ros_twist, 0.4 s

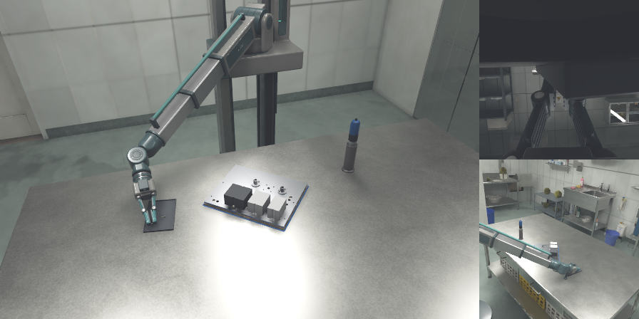R 778 -556 21, 88 6 -47, -7 100 0, 7. Base. Camera 1682 -464 831, -80 19 -57, 25 97 -4

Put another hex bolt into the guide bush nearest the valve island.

twist: {linear: {x: -0.003, y: 0.021, z: 0.086}, angular: {x: -0.43, y: 0.00, z: 0.28}}
gripper: {position: 0.004}
cmd_vel: {linear: {x: 0.000, y: 0.000}, angular: {z: 0.000}}
